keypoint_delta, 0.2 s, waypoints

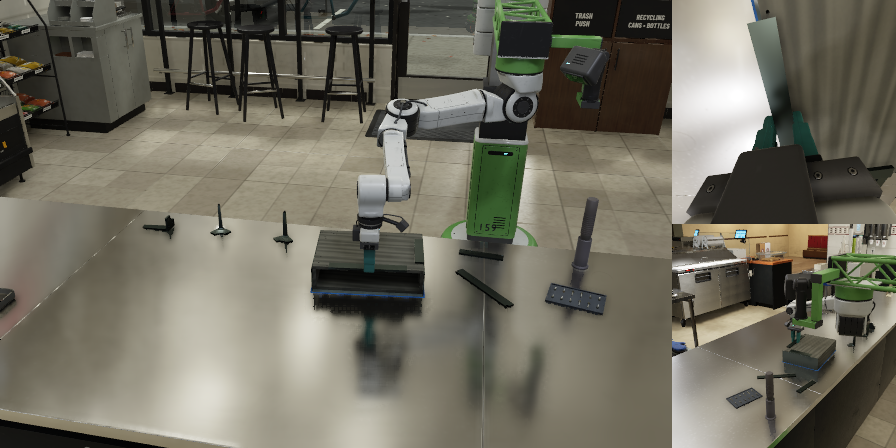R 86 875 1479, 0 100 0, 9 0 100, 25. Base. Camera 965, 0 45 89, 100 1 0

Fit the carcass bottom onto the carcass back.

R501500499496500481500500515 B500500500
